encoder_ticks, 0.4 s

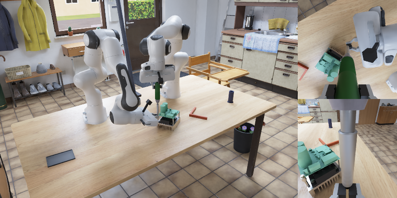R joints 19 19 -14 141 102 77 22, 514 -145 157, 17 96 -21, 98 -18 0, 4. L joints 26 24 26 86 -11 72 29, 517 -134 350, 0 0 -100, -42 -91 0, 30. Camera 1548 -870 845, -76 50 -41, 56 83 -3
2269,2259,1893,3649,3212,2925,2301,4,2345,2318,2344,3028,1925,2871,2374,30

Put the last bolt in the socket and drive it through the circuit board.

2268,2260,1893,3648,3213,2926,2299,19,2346,2317,2344,3027,1924,2872,2374,0
